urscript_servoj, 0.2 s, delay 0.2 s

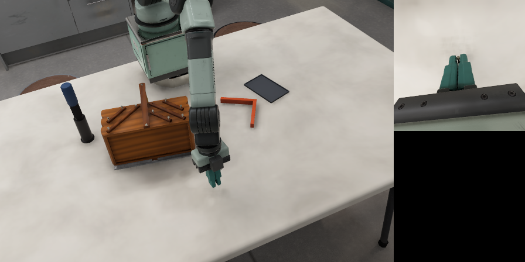R joints -4 68 -17 74 30 35 -29, 614 -93 46, 14 1 -99, -5 100 0, 6. Camera 1240 -337 920, -67 22 -70, 38 92 -8
servoj([-0.0627, 1.1852, -0.3026, 1.2854, 0.5272, 0.6085, -0.5148])
rq_move(238)

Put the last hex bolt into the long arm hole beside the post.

servoj([-0.2936, 1.1816, -0.4732, 1.3938, 0.6644, 0.5971, 0.0581])
rq_move(255)
